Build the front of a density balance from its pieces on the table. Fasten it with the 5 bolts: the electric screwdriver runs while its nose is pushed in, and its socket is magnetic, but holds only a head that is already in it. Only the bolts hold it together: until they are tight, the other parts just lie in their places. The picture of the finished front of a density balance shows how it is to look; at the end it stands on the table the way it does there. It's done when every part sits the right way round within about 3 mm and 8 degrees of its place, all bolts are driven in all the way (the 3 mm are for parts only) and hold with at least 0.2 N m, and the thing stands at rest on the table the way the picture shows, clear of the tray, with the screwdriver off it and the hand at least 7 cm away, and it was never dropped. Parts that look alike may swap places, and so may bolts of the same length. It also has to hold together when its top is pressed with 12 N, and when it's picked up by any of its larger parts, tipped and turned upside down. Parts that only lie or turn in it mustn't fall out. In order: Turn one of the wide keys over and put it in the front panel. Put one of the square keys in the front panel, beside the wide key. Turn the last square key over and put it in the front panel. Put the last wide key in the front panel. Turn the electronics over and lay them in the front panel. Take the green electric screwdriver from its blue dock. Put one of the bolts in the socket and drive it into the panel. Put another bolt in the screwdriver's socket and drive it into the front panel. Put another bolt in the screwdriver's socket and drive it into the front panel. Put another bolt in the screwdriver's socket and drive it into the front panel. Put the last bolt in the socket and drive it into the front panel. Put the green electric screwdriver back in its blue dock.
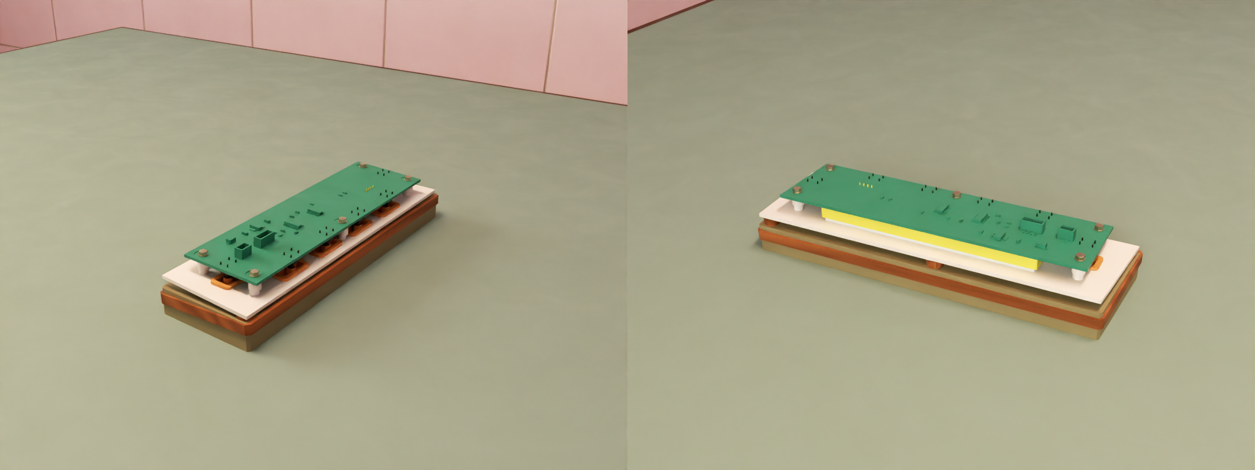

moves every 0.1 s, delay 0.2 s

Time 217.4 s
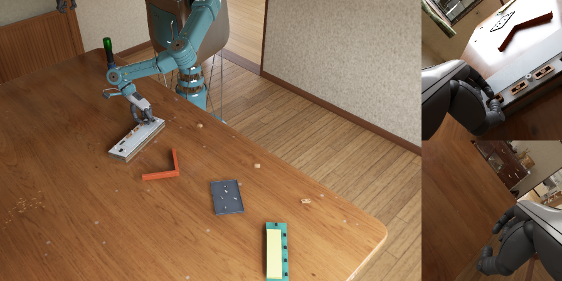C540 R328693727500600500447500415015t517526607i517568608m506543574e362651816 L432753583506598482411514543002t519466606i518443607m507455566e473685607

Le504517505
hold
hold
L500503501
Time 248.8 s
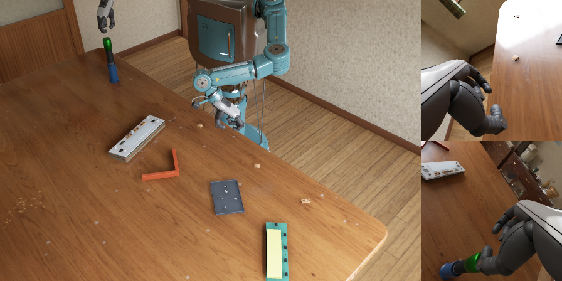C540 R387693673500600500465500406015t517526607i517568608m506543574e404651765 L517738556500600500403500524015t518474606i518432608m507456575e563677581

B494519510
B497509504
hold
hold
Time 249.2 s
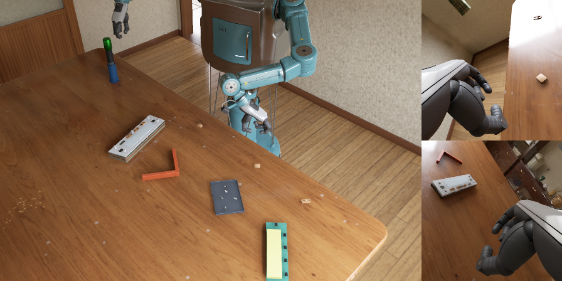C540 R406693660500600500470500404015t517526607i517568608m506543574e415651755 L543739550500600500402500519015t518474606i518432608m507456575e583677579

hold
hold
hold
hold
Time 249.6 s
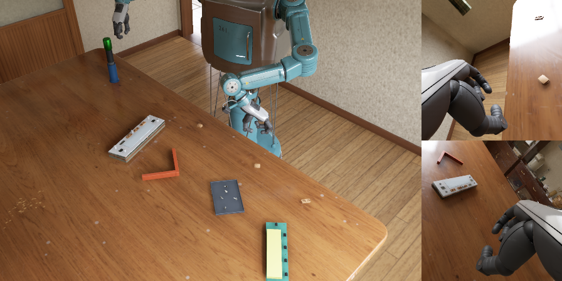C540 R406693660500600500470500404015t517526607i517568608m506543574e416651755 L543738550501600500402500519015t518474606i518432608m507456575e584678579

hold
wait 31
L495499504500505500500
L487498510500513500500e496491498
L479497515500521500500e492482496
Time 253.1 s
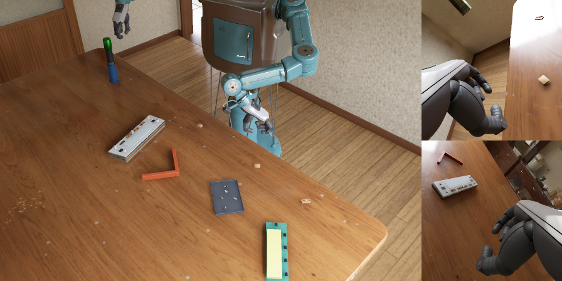C540 R407693660500600500470500404015t517526607i517568608m506543574e416651755 L543738550501600500402500519015t518474606i518432608m507456575e584677579

L475497518500527500500e489476496
L473498520500530500500t500499500i500501500e488478498
L471499519500531500500
L470500520501532500500
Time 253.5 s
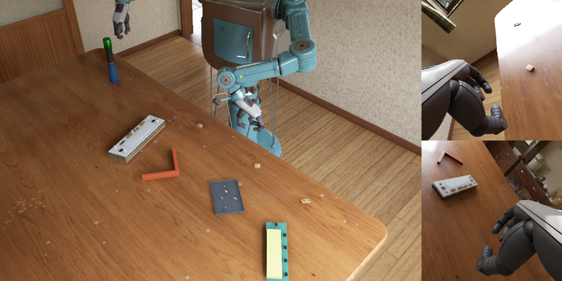C540 R407693660500600500470500404015t517526607i517568608m506543574e416651755 L535737556501600500411501546015t518474606i518432608m507456575e581671578

L470501521501532501500
L470500522500532501500e490494500
L471499522500532501500
L470500522500531500500
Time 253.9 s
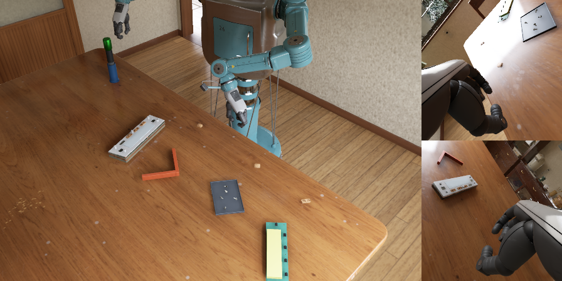C540 R407693660500600500470500404015t517526607i517568608m506543574e416651755 L522737564501600500442500581014t518473606i518433608m507456575e576668578

L468500522500531500500
L467503522500532500500e487496502
L468506521501532501500
L471510519501531501500
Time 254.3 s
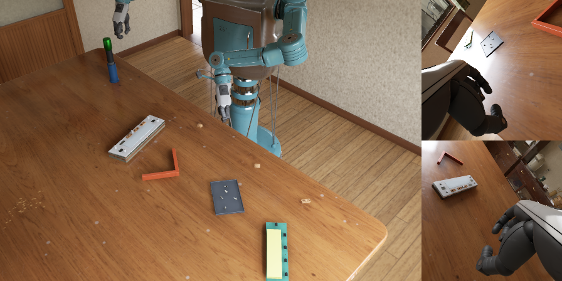C540 R407693660500600500470500404015t517526607i517568608m506543574e416651755 L509737574501600499485501599013t518473606i518433608m507456575e571666578

L475514517500531501500e495502501
L479516515500529500500
L482515513500525500500
L488511508501517501500
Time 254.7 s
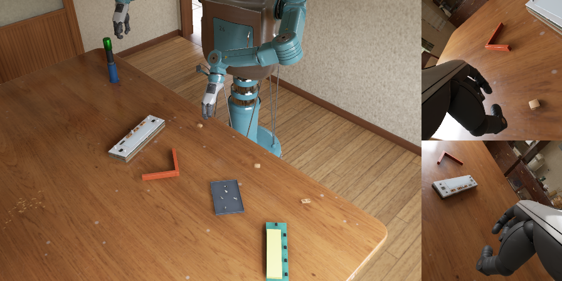C540 R407693660500600500470500404015t517526607i517568608m506543574e416651755 L496741582500600500532500595013t518473606i518433608m507456575e567666579

L495506504501508501500
hold
hold
hold
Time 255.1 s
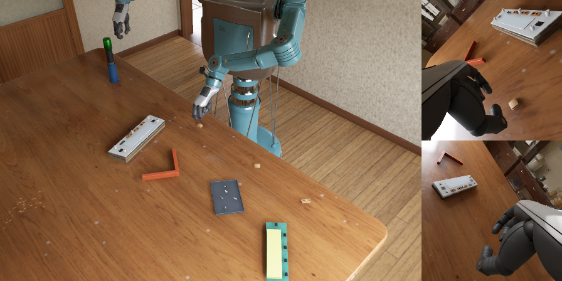C540 R407693660500600500470500404015t517526607i517568608m506543574e416651755 L491746586500600500555500583013t518473606i518433608m507456575e566667579

hold
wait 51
L498505500
L496515502500499500500
L495522503e489513505
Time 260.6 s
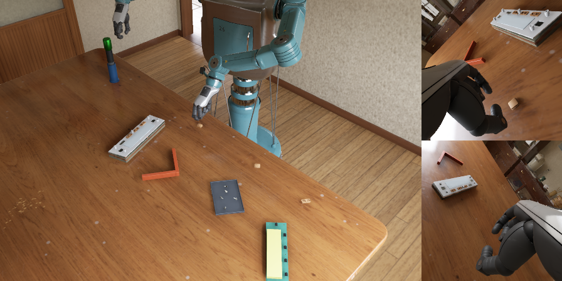C540 R407693660500600500470500404015t517526607i517568608m506543574e416651755 L491746586500600500555500583013t518473606i518433608m507456575e566668579

L495525504500498500500
L496521503
L499516502
L500510500
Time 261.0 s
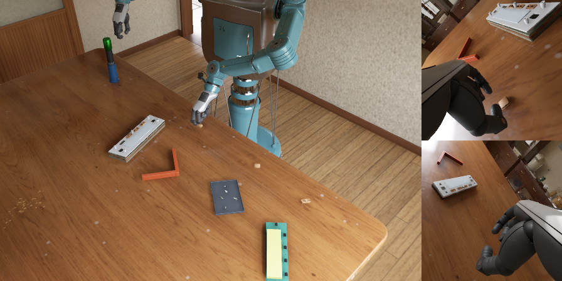C540 R407693660500600500470500404015t517526607i517568608m506543574e416651755 L489754587500600500554500584013t518473606i518433608m507456575e562673581

L499506500
L499503500
hold
L500500500
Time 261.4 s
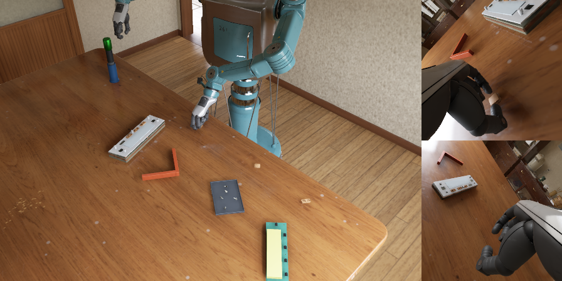C540 R407693660500600500470500404015t517526607i517568608m506543574e416651755 L489759587500600500553500585013t518473606i518433608m507456575e561676582

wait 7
L500501500
L500502500
L500502500
L500502500
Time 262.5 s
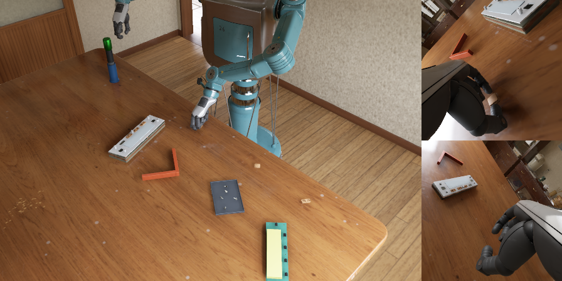C540 R407693660500600500470500404015t517526607i517568608m506543574e416651755 L488760587500600500553500585013t518473606i518433608m507456575e561677582

hold
Li499499501
hold
hold
L501502500
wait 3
Lt499501501e521537506
Li499498502
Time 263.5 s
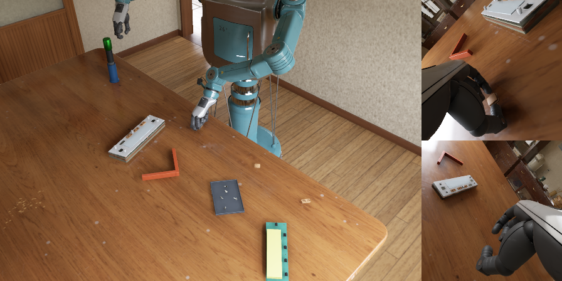C540 R407693660500600500470500404015t517526607i517568608m506543574e416651755 L488760587500600500553500585013t518473606i517433607m507456575e561677582

hold
hold
Lt501497500i500502501
Lt500498499i500502500m500500499
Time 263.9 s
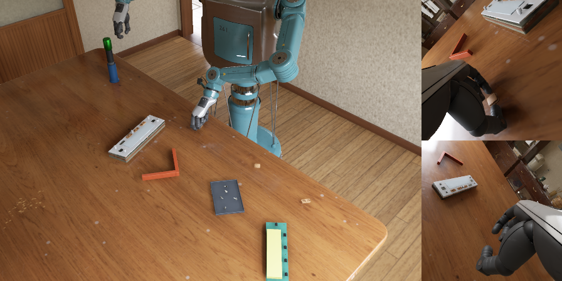C540 R407693660500600500470500404015t517526607i517568608m506543574e416651755 L488760587500600500553500585014t517474607i517433608m507456575e566686584

L500502500t501495498i501504498m500500497
L501501501i501504498
Lt500497499m500500497
L500500500t500498500i500502500m500500497
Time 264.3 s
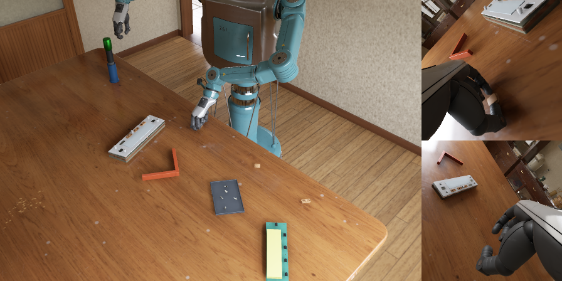C540 R407693660500600500470500404015t517526607i517568608m506543574e416651755 L488760587500600500553500585009t517470606i518436607m507456573e566686584

Lt500498500m500500497
Lt500498500i500502500m500500497
L500501500i500501500m500500497
Li500502500m500500497
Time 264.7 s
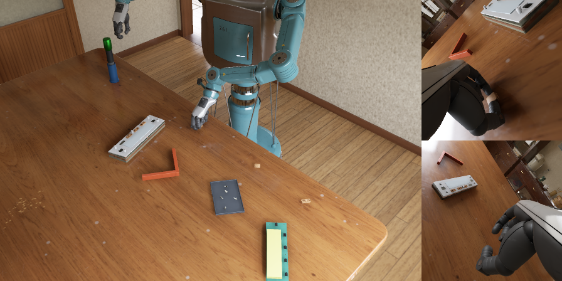C540 R407693660500600500470500404015t517526607i517568608m506543574e416651755 L488760587500600500553500585005t518467605i518439606m507456569e566686584

Lt500498500m500500497
L500502500m500499498
Li500503500
hold
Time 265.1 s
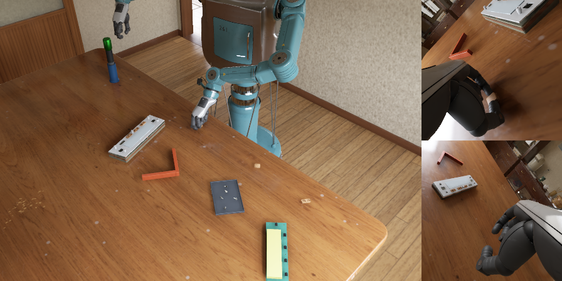C540 R407693660500600500470500404015t517526607i517568608m506543574e416651755 L488760587500600500553500585004t517467605i518439607m507456565e566686584

Lm500500501
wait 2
Le522551519
hold
Lt501496499i501503499
hold
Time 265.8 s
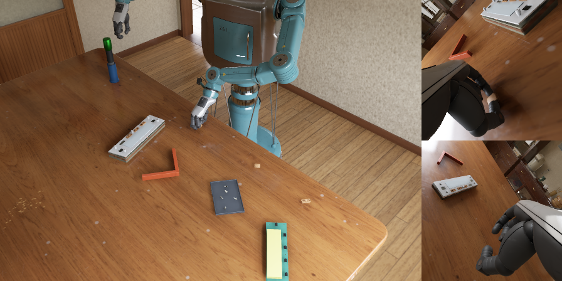C540 R406693660500600500470500404015t517526607i517568608m506543574e416651755 L487760588499600500554500584004t517467606i518439607m507456566e569693586

hold
Li500503499
hold
hold
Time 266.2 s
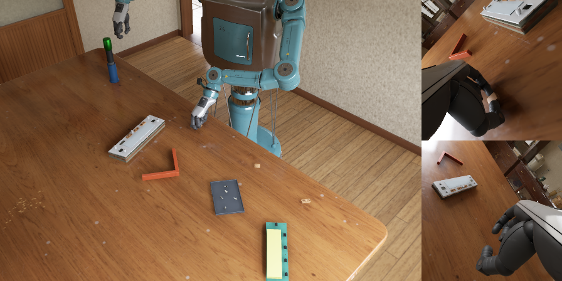C540 R407693660500600500470500404015t517526607i517568608m506543574e416651755 L488760588500600500554500584004t518467606i519440607m507456566e572699588

Lt500497499
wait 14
L502502499
L502500499
L501498499
L500494499
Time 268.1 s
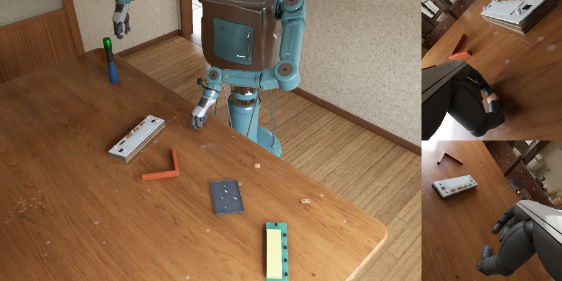C540 R407693660500600500470500404015t517526607i517568608m506543574e416651755 L488760588500600500554500584004t518467606i518440607m507456566e572699588

L500489500t500497499
L501485501
L500479501
L500473500
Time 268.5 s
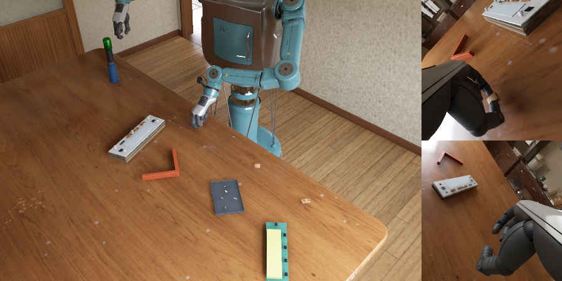C540 R407693660500600500470500404015t517526607i517568608m506543574e416651755 L489758587500600500553500585004t518467606i518440607m507456566e572698588

L499470500501501500500e500484492
L499470499504502501500
L499473500507504502500
L498477501511506503500
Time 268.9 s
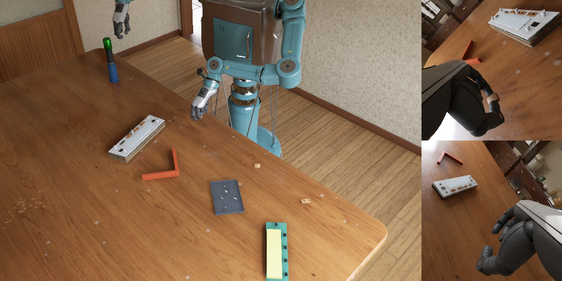C540 R407693660500600500470500404015t517526607i517568608m506543574e416651755 L488747588500600501554500584004t518467606i518440607m507456566e572693585

L496480501513509505500
L496482501514511506500
L497483501513511507500
L497483501511512509500
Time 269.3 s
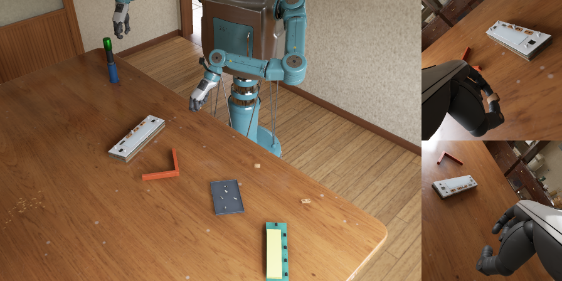C540 R407693660500600500470500404015t517526607i517568608m506543574e416651755 L488737588496599512560492580004t518467606i518440607m507456566e576689583

L497483502510513510500
L497482502509514510500i501503498
L496481502508514511500
L496481502506513512500
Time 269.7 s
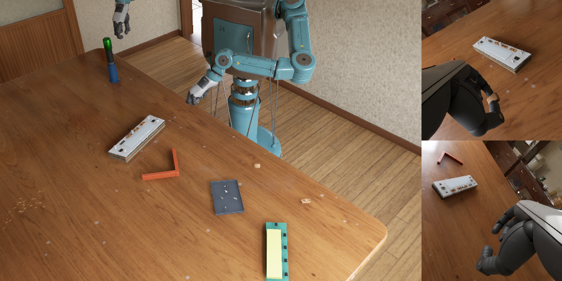C540 R407693660500600500470500404015t517526607i517568608m506543574e416651755 L486729590488594533576487564004t518467606i518440607m507456566e583686582

L497482502504512514500
L497484502503511515500
R504501495499501496500 L498486502502509516500
R512501486498504489500 L498486503502508517500e514506504
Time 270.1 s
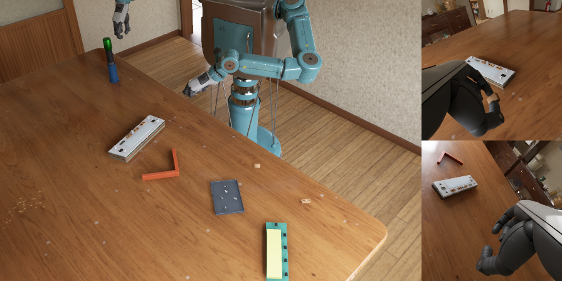C540 R407693660500600500470500404015t517526607i517568608m506543574e416651755 L484720591479587544588498547004t518467606i519440607m507456566e588686582

R520501478497507482500t500499500i500501500 L497485503501506518500
R526501473496510476500 L497485503500505519500
R528501471495511473500t500498500i500502500 L498486504500504519500
R527501472494511472500 L499487503501502519500
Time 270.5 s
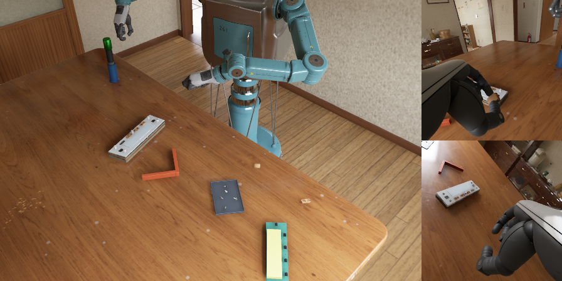C540 R411693656511599498467502406015t517526607i517568608m506543574e412660750 L482714592466581548592516537004t518467606i519440607m507456566e593689584

R527502472494511471500 L498488503501501520500
R529503470494511471500 L498488504501501520500
R531503468494511471500 L498489503502501519500
R532504467494511472500 L499490502502500519500
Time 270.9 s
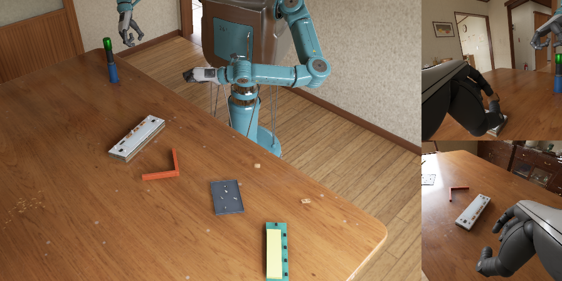C540 R426693642552584485454513412018t517524607i517570608m506543574e410674740 L480707594445566550583545533004t518467606i519440607m507456566e598696588

R531505468494511472500 L499491503502500519500
R531505470494511471500 L499493503503500519500
R530504471494511471500 L499494502503500520500
R531504471494511472500 L499494502503500520500
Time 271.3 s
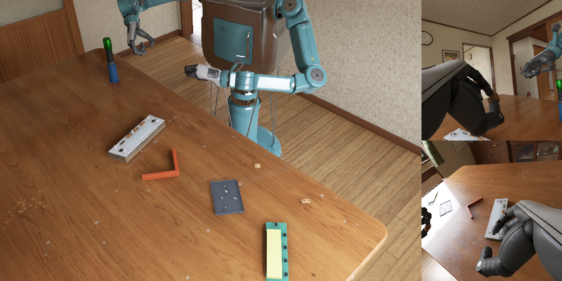C540 R440694627578554469449528419018t517524607i517570608m506543574e411686732 L479702595429547552568565533004t518467606i519440607m507456566e597710597

R532504471495511473500 L498494502504500519500
R532503471495510476500 L498494502504500518500
R532503472496508481500 L498493502504499517500
R531501476498505488500 L498493502504499515500
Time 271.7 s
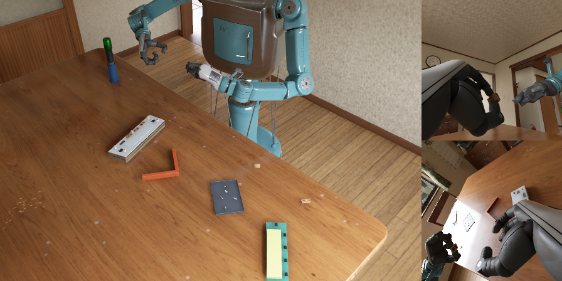C540 R454694614587516453451543424018t517524607i517570608m506543574e417701724 L478698596419523553547580537003t518466606i519440607m507456566e588724612

R529499480499503494500 L499495502503499511500
R527498482
R524498485
R518499487
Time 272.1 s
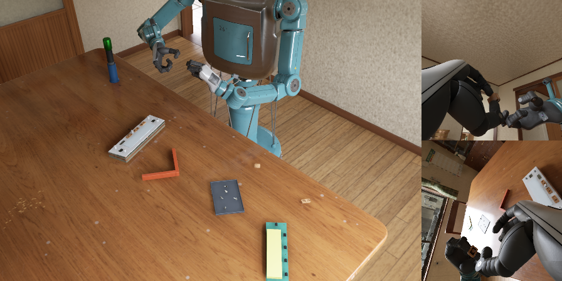C540 R468694604584496446455550426018t517524607i517570608m506543574e426713714 L478694597415502553528587542003t518466606i519440607m507456566e579729622

R513500490e505503486
R509500493
R506499496
hold
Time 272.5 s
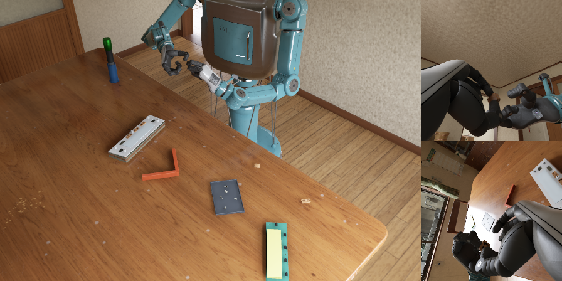C540 R476693598584496445454550426018t517524607i517570608m506543574e431716705 L478694597415501553527587542003t518466606i519440607m507456566e578730622

L500500500500500501500t501497499i500502500
hold
hold
Lt500497499i500503499
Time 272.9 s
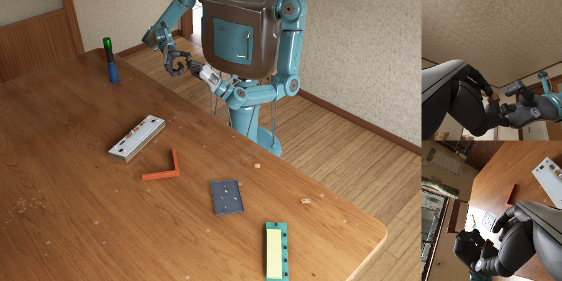C540 R478693597584496445454550427018t517524607i517570608m506543574e431717704 L478694597415500553526587542003t518466606i519440607m507456566e578730623

hold
hold
hold
hold
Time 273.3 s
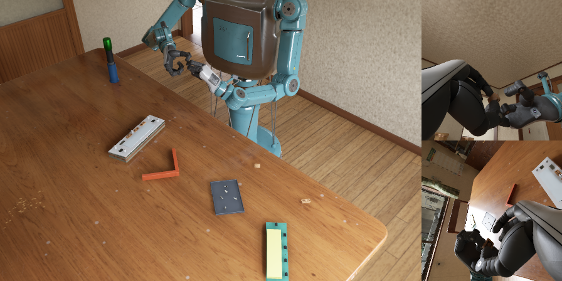C540 R478693597584496445454550427018t517524607i517570608m506543574e431717704 L478694597415500553526587542003t518466606i518440608m507456566e578730623

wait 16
R501501499 Li501503498
R503502498501500500500
R505502497
R507502496501501499500
R506503496501501499500
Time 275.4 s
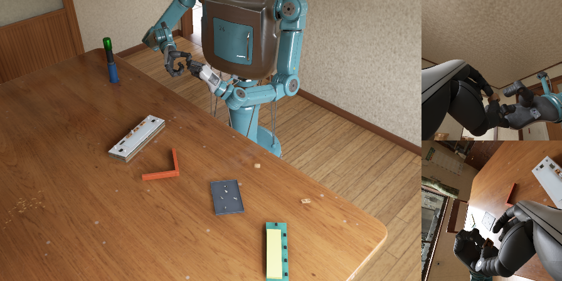C540 R479693597584497445454551427018t517524607i517570608m506543574e432717703 L478694597415500553526587542003t518466606i519440607m507456566e578730623

R505503497
R504502498501500500500
R503501498
R502500499
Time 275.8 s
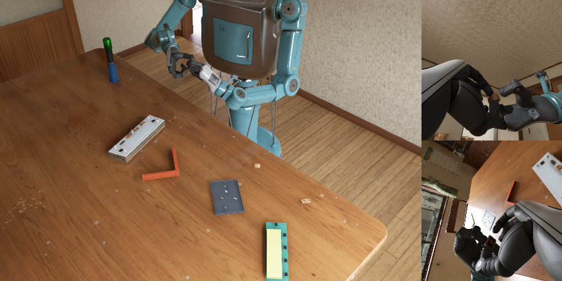C540 R481694595583497445454552428018t517524607i517570608m506543574e434718701 L478694597415500553526587542003t518466606i519440607m507456566e578730623

hold
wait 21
Rt500505500i500495500
hold
Ri501495500
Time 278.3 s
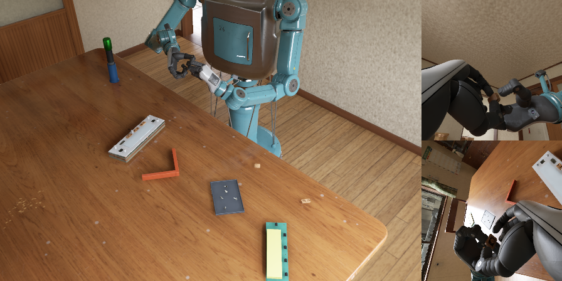C540 R482695595583497445454552428018t517524607i517570608m506543574e434719700 L478694597415500553526587542003t518466606i519440607m507456566e578730623

Rt500498500i501495500
Ri501495500 Lt501497499
Ri500495500
Ri500495500
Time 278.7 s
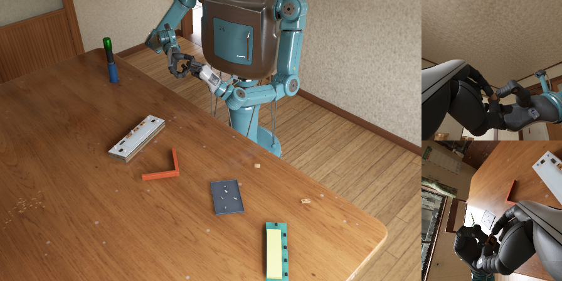C540 R482694595583497445454552428012t517527607i518565608m506543574e434719700 L478694597415500553526587542003t518466606i519440607m507456566e578730623

Ri500495500
Rt500501499i500499499 Li500503499
Rt500504499i500498498m500500499
R501499500t501505498i501497497m500500497
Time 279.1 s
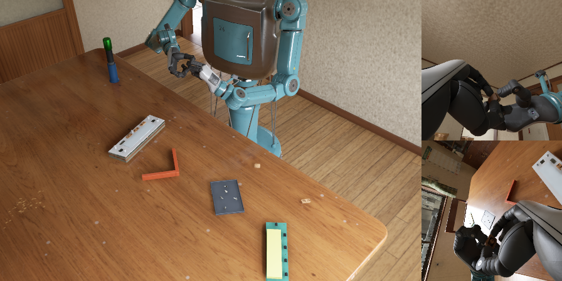C540 R482695595583497445454552428011t517525607i518559609m506543574e434719700 L478694597415500553526587542003t518466606i519441607m507456566e578730623

hold
Rt500503499i501495498m500500497
Rm500500497
Rm500500497
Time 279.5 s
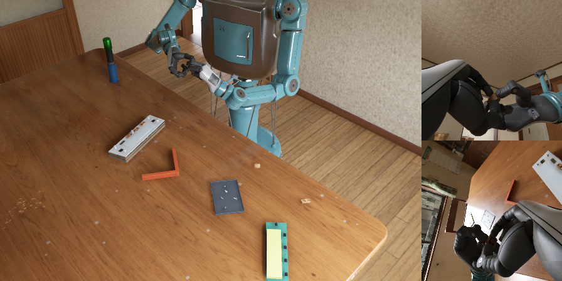C540 R482694595583497445454552428008t518528606i518560607m506543571e435719700 L478694597415500553526587542003t518466606i518441607m507456566e578730623

Rm500500497
Rm500500497
Rm500500497
Rm500500497
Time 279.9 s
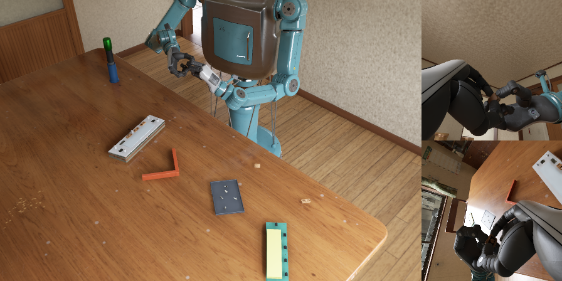C540 R482694595583497445454552428007t518529606i518560608m506543568e434719700 L478694597415500553526587542003t518466606i518441607m507456566e578730623

hold
Rm500501498
Lt500498499i500502499
Rm500501499 Lt500499500i500501500
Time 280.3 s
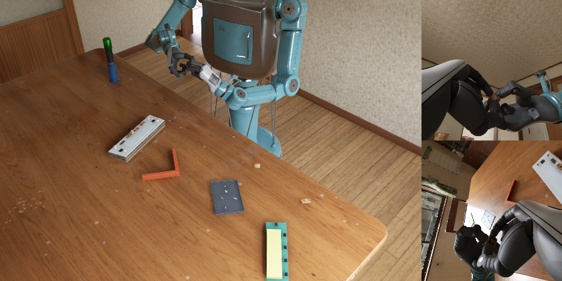C540 R482694595583497445454552428008t517529606i518560608m507544564e434719700 L478694597415500553526587542003t518466606i518441607m507456566e578730623

Rm500501499 Lt500501500i500499500
Lt500502500i500498500
Lt500503500i500497500
Lt500504500i499497500
Rt500503499i500496499 Lt499508500i499493500m500501503
